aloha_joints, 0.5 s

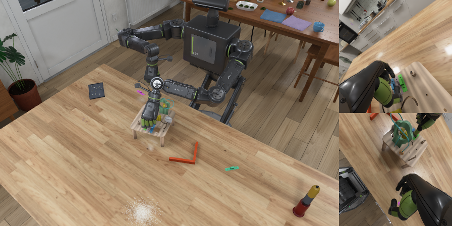R joints 81 49 -74 127 -96 97 -124, 335 -159 904, -47 -17 -87, 81 30 -50, 14, tips 17 27 107, 17 68 108, 6 44 74, -10 40 66, -21 39 60. L joints 70 4 -64 74 27 -95 70, 601 -3 878, 0 0 -100, -96 -27 0, 14, tips 18 -27 107, 17 -67 108, 7 -44 74, -10 -41 66, -21 -39 59. Torso joints 344. Base. Camera 1255 647 1890, -55 -43 -71, -60 80 -2
[1.225, 0.074, -1.123, 1.291, 0.474, -1.657, 1.224, 0.14, 0.018, -0.027, 0.107, 0.017, -0.067, 0.108, 0.007, -0.044, 0.074, -0.010, -0.041, 0.066, -0.021, -0.039, 0.059, 1.412, 0.855, -1.292, 2.218, -1.670, 1.689, -2.162, 0.14, 0.017, 0.027, 0.107, 0.017, 0.068, 0.108, 0.006, 0.044, 0.074, -0.010, 0.040, 0.066, -0.021, 0.039, 0.060, 0.344, 0.000, 0.000, 0.000]

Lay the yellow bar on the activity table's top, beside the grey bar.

[1.282, 0.151, -1.075, 1.418, 0.542, -1.765, 1.202, 0.15, 0.018, -0.026, 0.107, 0.017, -0.067, 0.108, 0.007, -0.044, 0.074, -0.010, -0.041, 0.065, -0.021, -0.039, 0.058, 1.460, 0.828, -1.280, 2.191, -1.608, 1.772, -1.984, 0.14, 0.017, 0.026, 0.106, 0.017, 0.067, 0.108, 0.006, 0.043, 0.074, -0.010, 0.040, 0.065, -0.021, 0.039, 0.060, 0.344, 0.000, 0.000, 0.000]
